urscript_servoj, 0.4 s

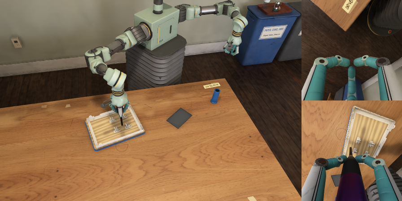R joints 137 84 -124 79 -135 131 -18, 362 -635 221, -2 1 -100, -81 58 2, 23, tips 0 -22 145, 17 8 144, -17 8 144. L joints 96 58 -88 107 -125 118 -132, 465 319 177, 0 0 -100, -79 -62 0, 12, tips 0 14 133, 12 -7 132, -12 -7 133. Torso joints 297. Base. Camera 1026 -1100 1165, -47 49 -73, 71 70 2
servoj([2.3851, 1.4610, -2.1714, 1.3795, -2.3579, 2.2793, -0.3136]) # right
rq_move(213) # right
set_thumb([0.000, -0.022, 0.145]) # right
set_index([0.017, 0.008, 0.144]) # right
set_middle([-0.017, 0.008, 0.144]) # right
servoj([1.6702, 1.0135, -1.5342, 1.8690, -2.1783, 2.0508, -2.3040]) # left
rq_move(234) # left
set_thumb([0.000, 0.014, 0.133]) # left
set_index([0.012, -0.007, 0.132]) # left
set_middle([-0.012, -0.007, 0.133]) # left
set_torso([0.297])
set_base([0.000, 0.000, 0.0000])

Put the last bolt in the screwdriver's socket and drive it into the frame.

servoj([2.2416, 1.3908, -2.1502, 0.8861, -2.2939, 2.1382, -0.3515]) # right
rq_move(239) # right
set_thumb([0.002, 0.003, 0.131]) # right
set_index([-0.014, -0.014, 0.116]) # right
set_middle([0.006, -0.005, 0.128]) # right
servoj([1.6697, 1.0146, -1.5342, 1.8691, -2.1789, 2.0497, -2.3045]) # left
set_middle([-0.012, -0.007, 0.132]) # left
set_base([0.000, 0.000, 0.0003])
